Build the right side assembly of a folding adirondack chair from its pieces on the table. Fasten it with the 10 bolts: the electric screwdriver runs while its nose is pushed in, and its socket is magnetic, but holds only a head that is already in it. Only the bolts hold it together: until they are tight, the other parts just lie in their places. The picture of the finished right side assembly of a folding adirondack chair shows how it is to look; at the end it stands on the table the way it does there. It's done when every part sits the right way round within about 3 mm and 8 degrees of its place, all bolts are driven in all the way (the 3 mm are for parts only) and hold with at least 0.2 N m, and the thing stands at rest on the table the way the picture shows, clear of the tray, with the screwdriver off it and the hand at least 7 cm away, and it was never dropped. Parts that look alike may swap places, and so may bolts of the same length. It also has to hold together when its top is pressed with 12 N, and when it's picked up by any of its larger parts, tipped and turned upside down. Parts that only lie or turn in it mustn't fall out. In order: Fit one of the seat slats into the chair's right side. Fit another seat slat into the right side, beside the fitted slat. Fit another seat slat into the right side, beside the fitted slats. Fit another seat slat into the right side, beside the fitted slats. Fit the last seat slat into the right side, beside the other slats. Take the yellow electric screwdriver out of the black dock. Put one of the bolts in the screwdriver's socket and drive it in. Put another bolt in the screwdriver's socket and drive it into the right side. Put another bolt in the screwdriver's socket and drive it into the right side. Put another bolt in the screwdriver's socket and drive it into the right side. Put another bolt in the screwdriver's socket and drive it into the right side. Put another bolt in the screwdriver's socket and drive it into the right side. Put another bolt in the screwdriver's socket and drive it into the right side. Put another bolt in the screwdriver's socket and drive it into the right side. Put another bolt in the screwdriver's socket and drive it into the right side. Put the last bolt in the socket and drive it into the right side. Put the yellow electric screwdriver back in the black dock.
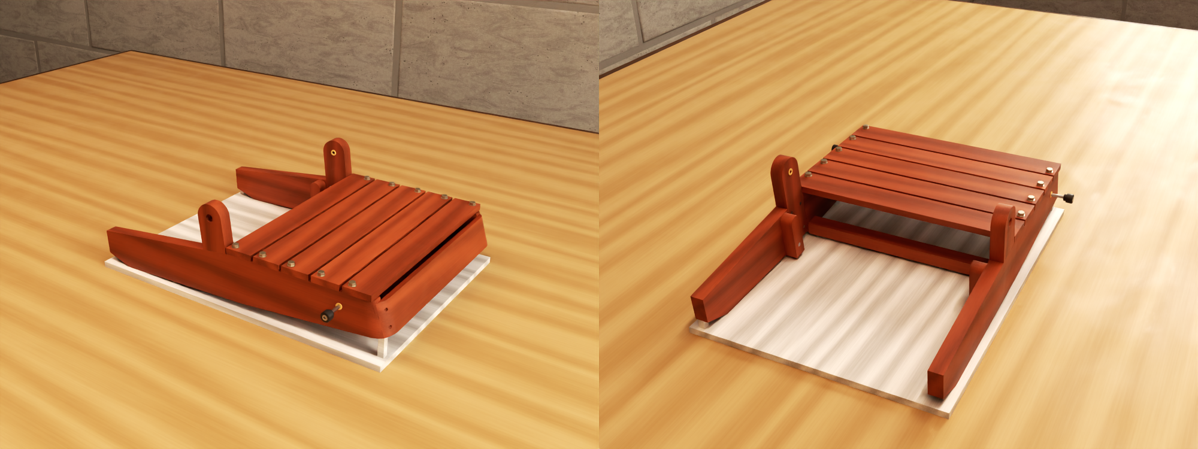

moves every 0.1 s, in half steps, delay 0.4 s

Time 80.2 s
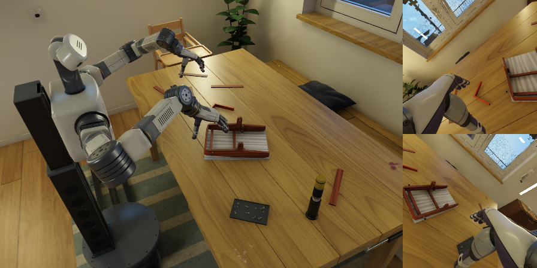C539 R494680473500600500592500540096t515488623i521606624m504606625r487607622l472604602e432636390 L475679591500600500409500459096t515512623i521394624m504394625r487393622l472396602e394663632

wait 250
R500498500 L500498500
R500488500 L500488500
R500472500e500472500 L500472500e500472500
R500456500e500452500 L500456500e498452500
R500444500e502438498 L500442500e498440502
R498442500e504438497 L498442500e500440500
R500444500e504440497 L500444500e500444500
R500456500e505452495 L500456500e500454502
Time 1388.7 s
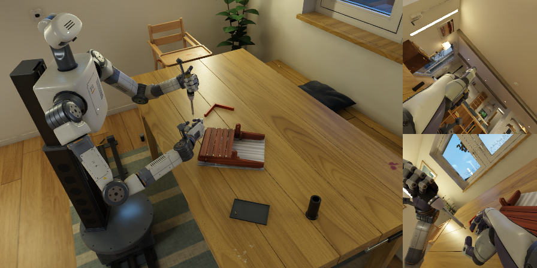C539 R471718541462518591592495539006t518531607i518562607m506543574r490540566l479540559e400724441 L468668542457477413412533535000t569407580i522451586m505459580r489459578l471456574e398722619

R518514499463502484500 L526544510
R518516499461500484500 L513534506
R520518499461500484500 L502526502
R520516499461500486500 L498516500
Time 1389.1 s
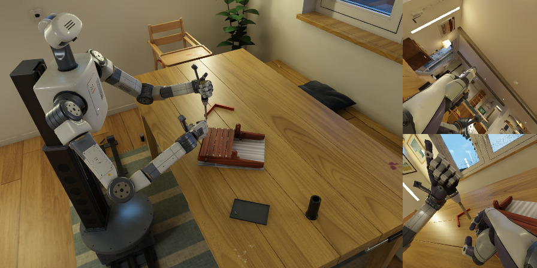C539 R475722541466545583591496541006t518531607i518562607m506543574r490540566l479540559e409716437 L483680548453477415414534538000t569407580i522451586m505459580r489459578l471456574e406719613

R520516499463500484500 L498512500
R518518501463500484500 L500504500502500498500
R519520503461500484500 L500502498
R519518503461502484500
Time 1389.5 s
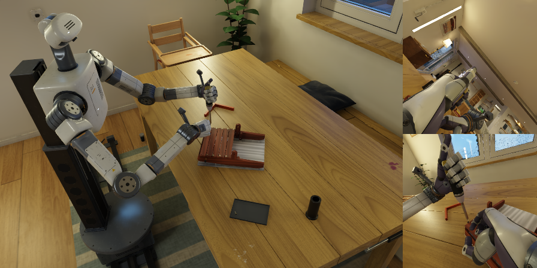C539 R480727540472568568591496541006t518531607i518562607m506543574r490540566l479540559e415710437 L486687549452476415414534539000t569407580i522451586m505459580r489459578l471456574e409718610

R519518503463502484500 L498500500
R519518503463500484500
R519520503463500486500e532478531
R519520503463500486500
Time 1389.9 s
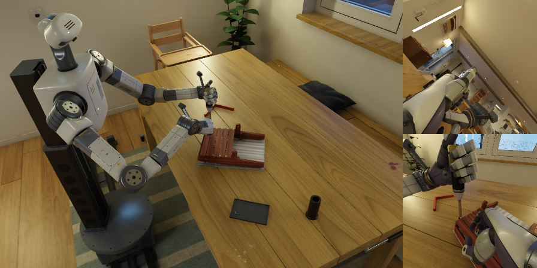C539 R484731539480585548591498542006t518531607i518562607m506543574r490540566l479540559e422706441 L486689549452476415414534539000t569407580i522451586m505459580r489459578l471456574e409718610

R517520503465500486500
R514520502469500487500
R511524502476500490500
R506526501485500494500
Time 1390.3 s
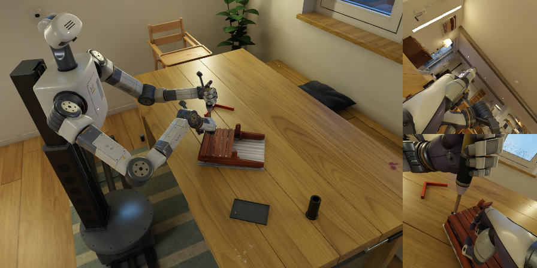C539 R488735539490596524591499542006t518531607i518562607m506543574r490540566l479540559e427702447 L486689549452476415414534539000t569407580i522451586m505459580r489459578l471456574e408719610

R502526500491500497500
R500518498
R500510500
hold
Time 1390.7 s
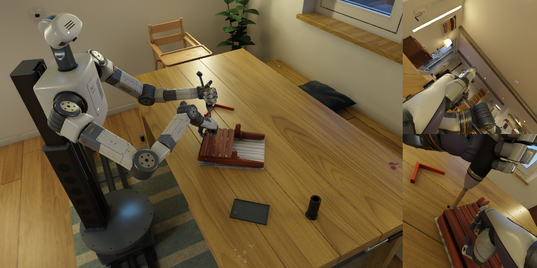C539 R492740538499600504591500542006t518531607i518562607m506543574r490540566l479540559e431700453 L486689549452476415414534539000t569407580i522451586m505459580r489459578l471456574e408719610

hold
R498500500
hold
hold
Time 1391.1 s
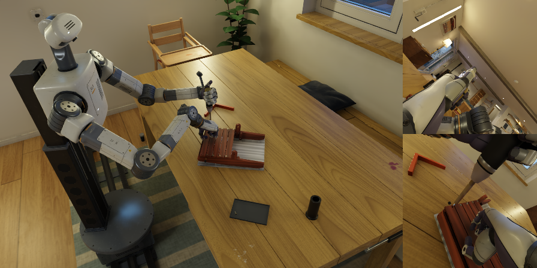C539 R492744538500600500591500542006t518531607i518562607m506543574r490540566l479540559e431701454 L486689549452476415414534539000t569407580i522451586m505459580r489459578l471456574e408719610

hold
hold
hold
hold
hold
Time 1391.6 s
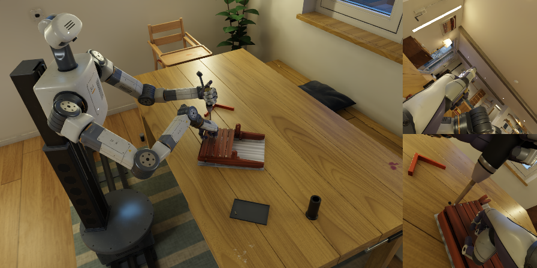C539 R492744538500600500591500542006t518531607i518562607m506543574r490540566l479540559e431701454 L486689549452476415414534539000t569407580i522451586m505459580r489459578l471456574e408719610

hold
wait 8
L498500500
L498504500
L498508500
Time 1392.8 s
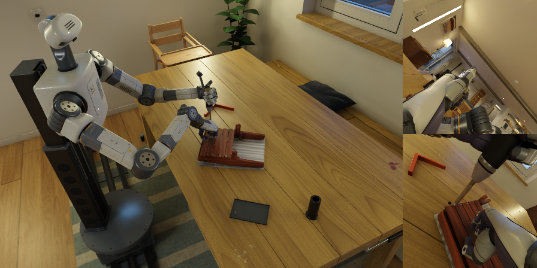C539 R492744538500600500591500542006t518531607i518562607m506543574r490540566l479540559e431701454 L486689549452476415414534539000t569407580i522451586m505459580r489459578l471456574e408719610

L498508500
L498506498
L500504498
hold
L500500500
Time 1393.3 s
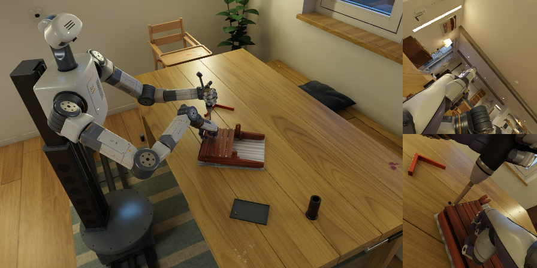C539 R492744538500600500591500542006t518531607i518562607m506543574r490540566l479540559e431701454 L486690549452476415414534539000t569407580i522451586m505459580r489459578l471456574e408719610

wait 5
L500502500
L500504502
L500504502
L498502500
hold
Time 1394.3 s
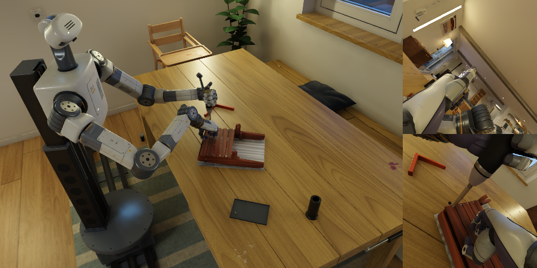C539 R492744538500600500591500542006t518531607i518562607m506543574r490540566l479540559e431701454 L486691549452476415414534539000t569407580i522452586m505459580r489459578l471456574e408719609

hold
hold
hold
hold
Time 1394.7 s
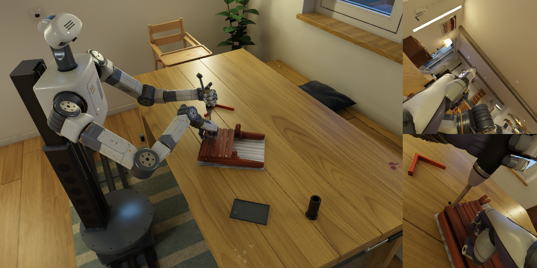C539 R492744538500600500591500542006t518531607i518562607m506543574r490540566l479540559e431701454 L486692549452477415414534539000t569407580i522451586m505459580r489459578l471456574e408719609

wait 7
L500500502
Le499496508
hold
hold
hold
hold
hold
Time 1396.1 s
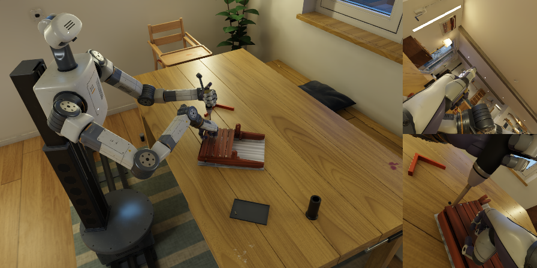C539 R492744538500600500591500542006t518531607i518562607m506543574r490540566l479540559e431701454 L486692550452477415414534539000t569407580i522451586m505459580r489459578l471456574e408719610

hold
hold
L502500500
L504498501
hold
hold
L502498500
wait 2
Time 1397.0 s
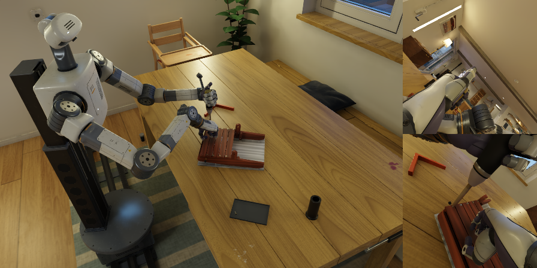C539 R492744538500600500591500542006t518531607i518562607m506543574r490540566l479540559e431701454 L486692550452477415414534539000t569407580i522452586m505459580r489459578l471456574e408719610

hold
L500500500
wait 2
L498502500
hold
L496500501
L498498500
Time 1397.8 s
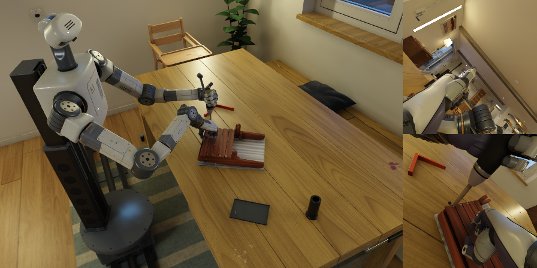C539 R492744538500600500591500542006t518531607i518562607m506543574r490540566l479540559e431701454 L486692550452476415414534539000t569407580i522451586m505459580r489459578l471456574e409718610

hold
hold
hold
hold
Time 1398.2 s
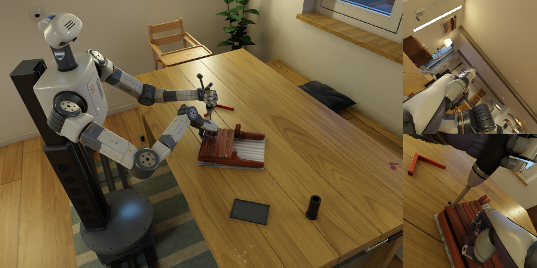C539 R492744538500600500591500542006t518531607i518562607m506543574r490540566l479540559e431701454 L486692550452476415414534539000t569407580i522452586m505459580r489459578l471456574e408719610

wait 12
L498500498
L496502499
hold
L498502500
L500502500
hold
L500502500
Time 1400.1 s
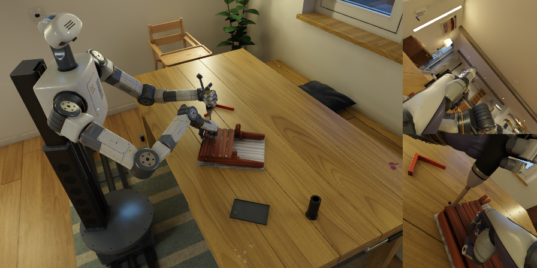C539 R492744538500600500591500542006t518531607i518562607m506543574r490540566l479540559e431701454 L486693550452476415414534539000t569407580i522452585m505459580r489459578l471456574e408719610

hold
L500504500
L500504498
L500504498
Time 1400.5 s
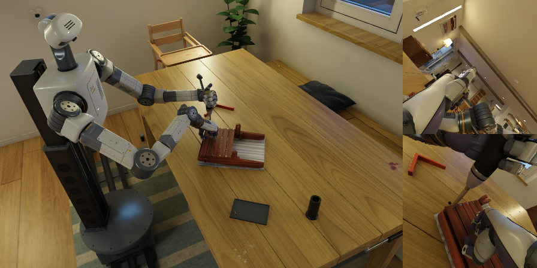C539 R492744538500600500591500542006t518531607i518562607m506543574r490540566l479540559e431701454 L486693550452476415414534539000t569407580i522452585m505459580r489459578l471456574e408719610

L500506500
L500508502
hold
L500508500
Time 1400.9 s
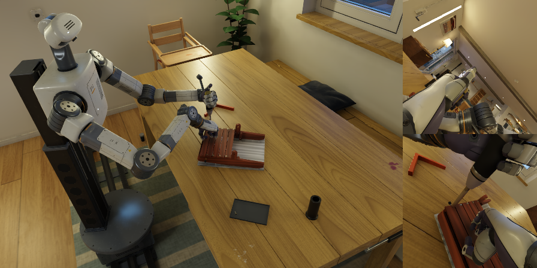C539 R492744538500600500591500542006t518531607i518562607m506543574r490540566l479540559e431701454 L486694549452477415415534539000t569407580i522452586m505459580r489459578l471456574e408719609

hold
hold
hold
hold
L502508502
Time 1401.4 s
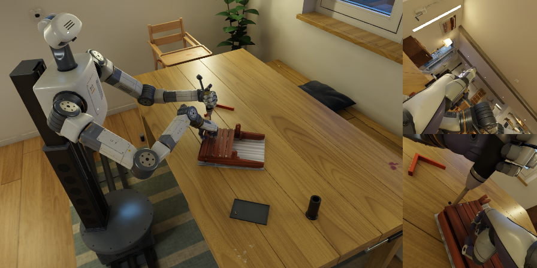C539 R492744538500600500591500542006t518531607i518562607m506543574r490540566l479540559e431701454 L486694549452477415415535539000t569407580i522452585m505459580r489459578l471456574e408719609

hold
hold
hold
hold
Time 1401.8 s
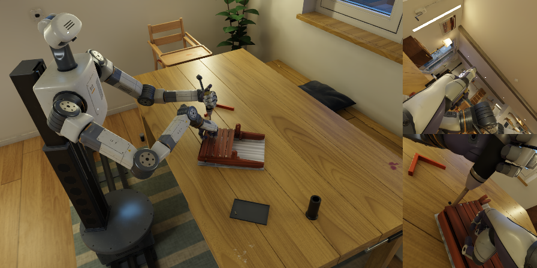C539 R492744538500600500591500542006t518531607i518562607m506543574r490540566l479540559e431701454 L486694549452477415415535539000t569407580i522452586m505459580r489459578l471456574e408719609

hold
hold
hold
hold
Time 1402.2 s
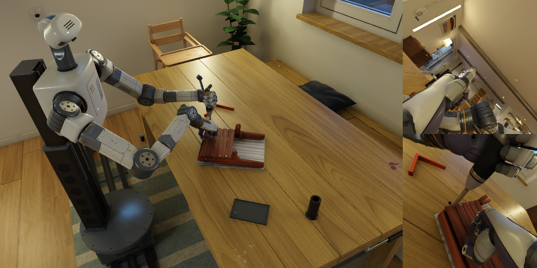C539 R492744538500600500591500542006t518531607i518562607m506543574r490540566l479540559e431701454 L486695549452477415415535539000t569407580i522452585m505459580r489459578l471456574e408719609

L502508500
L502508500500500502500
hold
hold
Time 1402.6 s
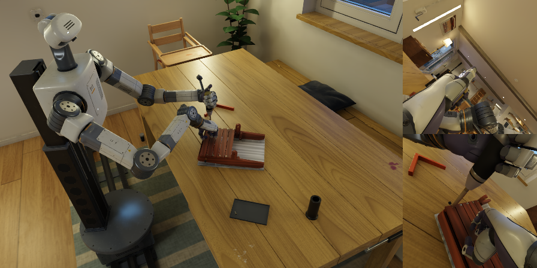C539 R492744538500600500591500542006t518531607i518562607m506543574r490540566l479540559e431701454 L486695549452477415415535539000t569407580i522452586m505459580r489459578l471456574e408719609

hold
hold
L500508502
hold
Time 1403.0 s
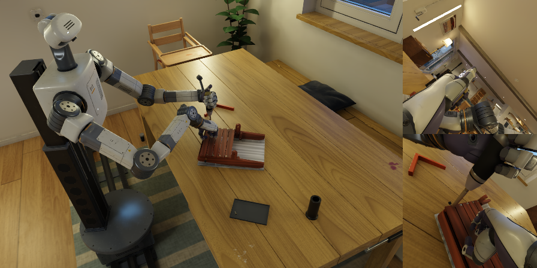C539 R492744538500600500591500542006t518531607i518562607m506543574r490540566l479540559e431701454 L486695549452477415415534539000t569407580i522452586m505459580r489459578l471456574e408719609

hold
hold
hold
hold
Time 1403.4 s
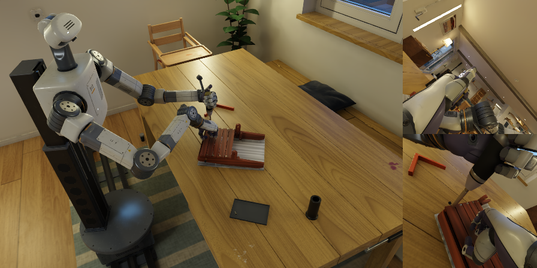C539 R492744538500600500591500542006t518531607i518562607m506543574r490540566l479540559e431701454 L486695549452478415415534539000t569407580i522452586m505459580r489459578l471456574e408719609

hold
hold
hold
hold
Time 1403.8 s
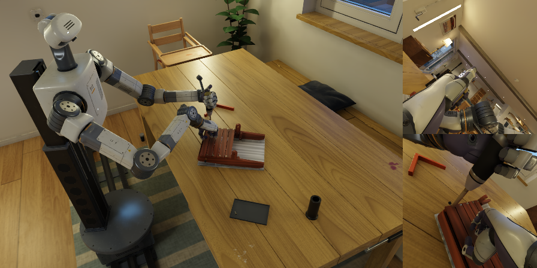C539 R492744538500600500591500542006t518531607i518562607m506543574r490540566l479540559e431701454 L486695549452478415415534539000t569407580i522452585m505459580r489459578l471456574e408719609

hold
hold
hold
hold
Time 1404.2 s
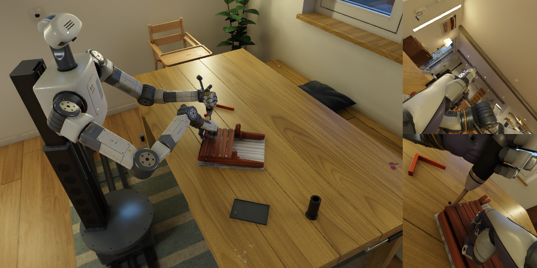C539 R492744538500600500591500542006t518531607i518562607m506543574r490540566l479540559e431701454 L486695549452477415415534539000t569407580i522452585m505459580r489459578l471456574e408719609

hold
hold
hold
L502508502
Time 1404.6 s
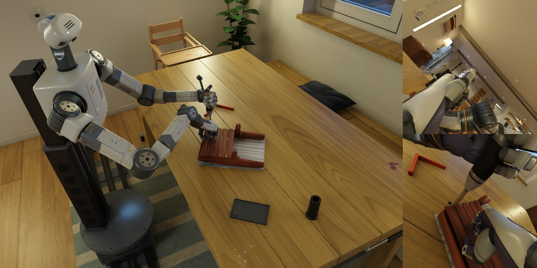C539 R492744538500600500591500542006t518531607i518562607m506543574r490540566l479540559e431701454 L486695549452477415415534539000t569407580i522452585m505459580r489459578l471456574e408719609

hold
hold
hold
hold
L500508502
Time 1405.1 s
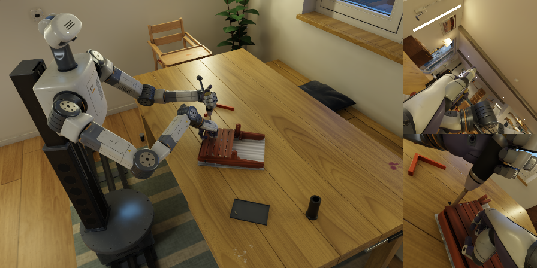C539 R492744538500600500591500542006t518531607i518562607m506543574r490540566l479540559e431701454 L486695549452477415415534539000t569407580i522452585m505459580r489459578l471456574e408719609

hold
hold
hold
hold
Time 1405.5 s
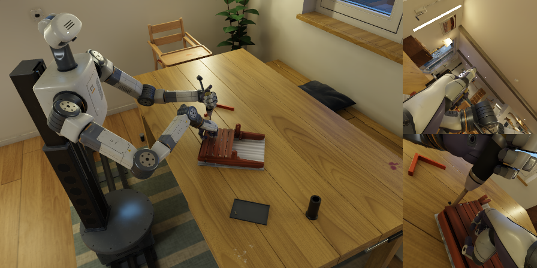C539 R492744538500600500591500542006t518531607i518562607m506543574r490540566l479540559e431701454 L486695549452477415415534539000t569407580i522452585m505459580r489459578l471456574e408719609

hold
hold
L500508500
hold
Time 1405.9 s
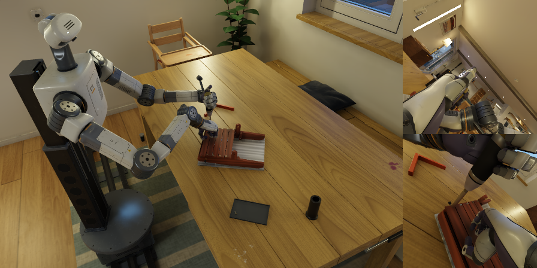C539 R492744538500600500591500542006t518531607i518562607m506543574r490540566l479540559e431701454 L486695549452477415415535539000t569407580i522452585m505459580r489459578l471456574e408719609

hold
hold
L502508502
hold
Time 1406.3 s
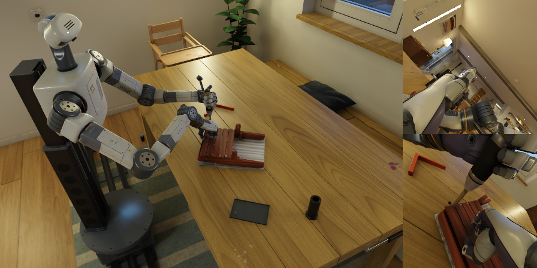C539 R492744538500600500591500542006t518531607i518562607m506543574r490540566l479540559e431701454 L486695549452477415415535539000t569407580i522452585m505459580r489459578l471456574e408719609

hold
hold
Lm500500494
hold
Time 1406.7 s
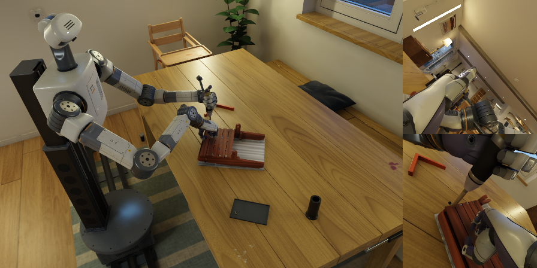C539 R492744538500600500591500542006t518531607i518562607m506543574r490540566l479540559e431701454 L485696549452478415415535539000t569407580i522452585m505459580r489459578l471456574e408719609

hold
hold
hold
hold
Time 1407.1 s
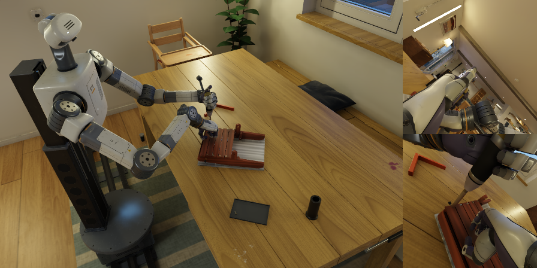C539 R492744538500600500591500542006t518531607i518562607m506543574r490540566l479540559e431701454 L486696549452478415415535539000t569407580i522451586m505459580r489459578l471455574e408719609

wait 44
R502500500
R502496500 L502504500
R502492498500502500500 L502498500
R503484495 L502490500
R506480485500506498500t499490501i499510500 L500482502
R507474472502512498500 L500470502
R506472454502522500500 L498460500
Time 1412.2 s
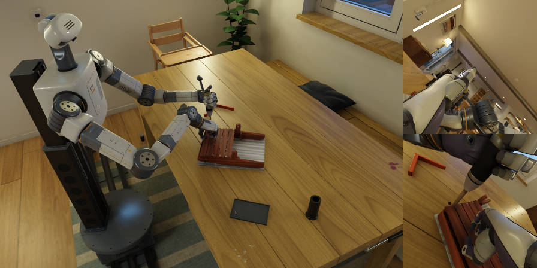C539 R492743538500600500591500542006t518531607i518562607m506543574r490540566l479540559e431701454 L486696549452478415415534539000t569407580i522451586m505459579r489459578l471455574e408719609

R508474438504530499500t499497499 L498458498
R510482425502534500500 L495458497
R513486419502538500500e485494458 L487454494500498500500
R513488419504538499500 L472450489
